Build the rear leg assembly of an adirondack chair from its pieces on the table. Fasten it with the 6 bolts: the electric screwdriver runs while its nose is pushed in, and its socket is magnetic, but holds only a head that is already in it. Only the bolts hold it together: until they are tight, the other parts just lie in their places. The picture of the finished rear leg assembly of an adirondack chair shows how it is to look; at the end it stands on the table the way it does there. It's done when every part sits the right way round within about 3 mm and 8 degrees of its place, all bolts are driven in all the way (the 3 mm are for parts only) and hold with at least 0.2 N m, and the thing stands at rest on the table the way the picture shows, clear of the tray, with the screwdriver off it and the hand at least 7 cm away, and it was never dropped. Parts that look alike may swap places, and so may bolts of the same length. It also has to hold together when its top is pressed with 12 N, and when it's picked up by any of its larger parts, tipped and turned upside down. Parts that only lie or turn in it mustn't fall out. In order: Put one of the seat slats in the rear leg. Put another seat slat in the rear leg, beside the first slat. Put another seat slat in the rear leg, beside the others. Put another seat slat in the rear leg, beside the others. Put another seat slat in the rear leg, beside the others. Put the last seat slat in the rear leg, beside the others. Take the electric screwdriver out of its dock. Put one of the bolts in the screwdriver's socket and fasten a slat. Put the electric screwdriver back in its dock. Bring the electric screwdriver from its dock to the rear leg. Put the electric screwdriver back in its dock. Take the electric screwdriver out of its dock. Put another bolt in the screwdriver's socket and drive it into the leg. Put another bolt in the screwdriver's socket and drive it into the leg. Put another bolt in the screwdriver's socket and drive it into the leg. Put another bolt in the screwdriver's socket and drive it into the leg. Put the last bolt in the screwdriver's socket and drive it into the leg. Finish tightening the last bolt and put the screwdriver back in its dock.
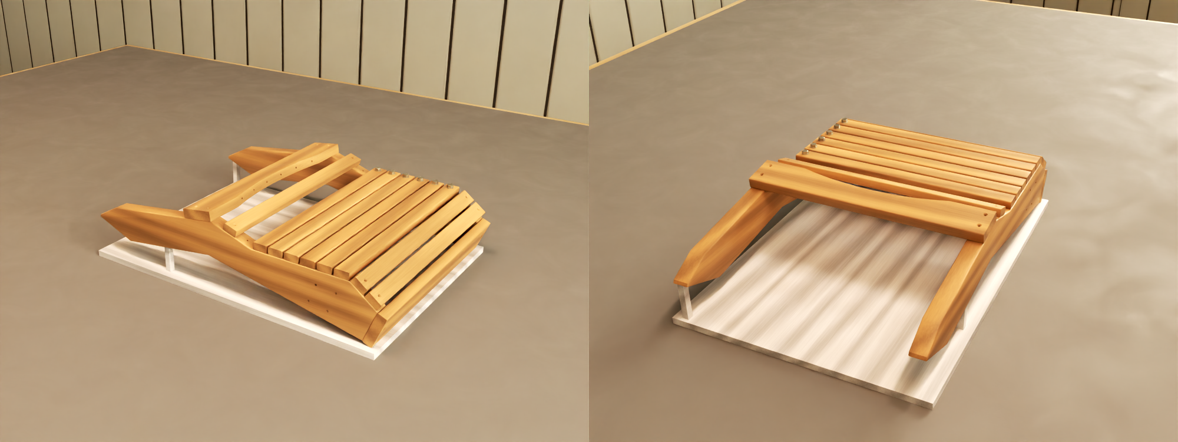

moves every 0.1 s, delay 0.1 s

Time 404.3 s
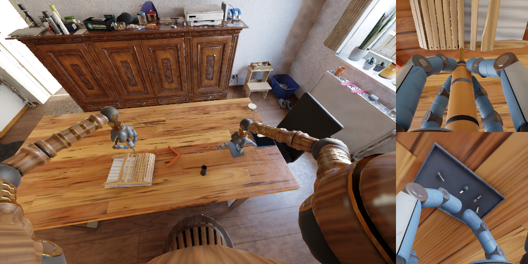C552 R577740398500600500511500401009t500485663i646500658m500514663r354500658e630621321 L387699378499600499433499426023t500522678i523499679m499480679r480499679e348606284

L500502499t497480488
L500501499t497480488
L500500499t497480488m501531480r528497483
L500500499t497480488
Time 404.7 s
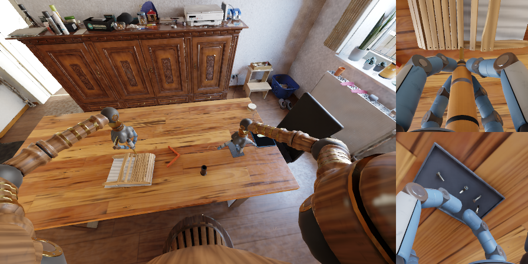C552 R577740398500600500511500401009t500485663i646500658m500514663r354500658e631621321 L387700379499600499433499425023t500522678i523499679m499480679r479499679e348607284

Lt497480488
Lt497480488m500530481r529498482
Lt497480488
Lt497480488r528497483
Lt497480488
Lt497480488
L500499499t497480488
L500498499t497480488m501530481
L500497499t497480489
Lt497480488
L501497498t497480488r529498482
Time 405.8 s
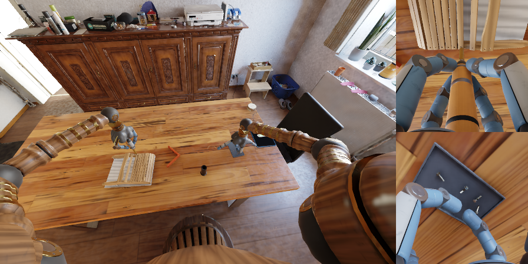C552 R577740398500600500511500401009t500485663i646500658m500514663r354500658e630621321 L387700379499600499433499425023t500522678i523499679m499479679r479499679e348607284

L501499498t497480488
L500500499t497480488
L500500499t497480488
L501500499t497480488
Lt497480488r528498483
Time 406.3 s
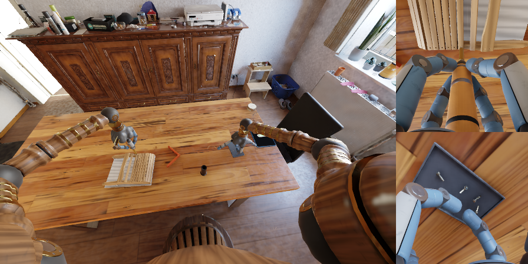C552 R577740398500600500511500401009t500485663i646500658m500514663r354500658e630621321 L387700378499600499433499425023t500522678i523499679m499479679r480499679e348608284

Lt497480488
Lt497480488
Lt497480488
Lt497480488
Lt497480488
L500499499t497480488
L500498499t497480488
L500497499t497480488
Lt497480488r529497482
L501498499t497480488
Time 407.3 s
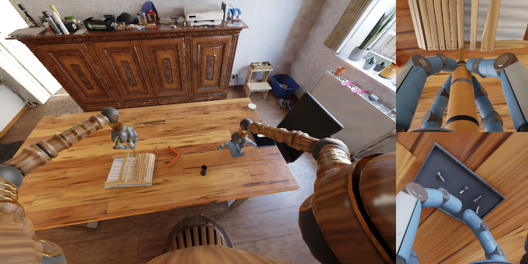C552 R577740398500600500511500401009t500485663i646500658m500514663r354500658e630621321 L387700378499600499433499425023t500522678i523499679m499479679r479499679e348607284

L501500499t497480488
Lt497480488
L500500499t497480488r528498483
Lt497480488
Lt497480488
Lt497480488r529498482
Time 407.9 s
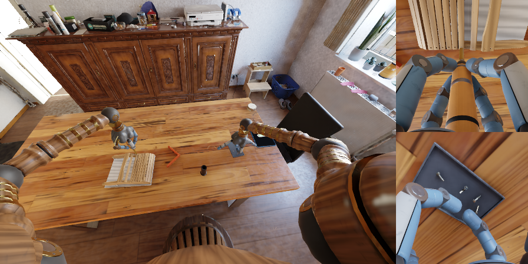C552 R577740399500600500511500401009t500485663i646500658m500514663r354500658e630621321 L387700379499600499433499425023t500522678i523499679m499479679r480499679e348608285

Lt497480488
Lt497480488r528498483
Lt497480488
L500499498t497480488
L500498498t497480488
L500497498t497480488r529498482
L500495499t497480488
L500497499t497480488
